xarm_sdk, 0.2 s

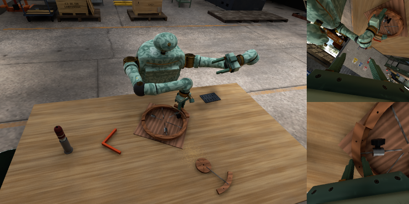R 507 66 821, 0 1 -100, 46 -89 -1, 23. L 510 237 1137, -13 -94 -32, 93 0 -38, 70. Base. Camera 1286 -383 1631, -71 22 -66, 24 97 6
right.set_servo_cartesian([507.0, 65.9, 821.1, -179.2, -0.2, 27.6])
right.set_gripper_position(179)
left.set_servo_cartesian([509.8, 237.4, 1137.4, -130.3, 60.3, 135.8])
left.set_gripper_position(539)
base.move(0.0, 0.0, 0.0)

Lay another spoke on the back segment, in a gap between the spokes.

right.set_servo_cartesian([507.8, 60.1, 819.4, -179.4, 0.3, 27.1])
right.set_gripper_position(1)
left.set_servo_cartesian([509.7, 237.3, 1137.5, -130.3, 60.3, 135.8])
base.move(0.0, 0.2, 0.0)
